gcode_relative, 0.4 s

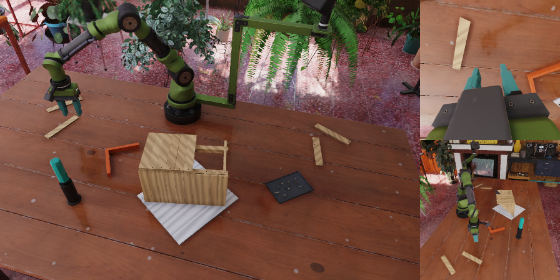R 251 -376 116, 1 1 -100, -28 96 1, 44. Camera 1028 377 887, -70 -17 -70, -25 97 2

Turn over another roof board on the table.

G91 G1 X-30.3 Y-69.4 Z-32.1 A0.1 B0.1 C-24.3 S44.2
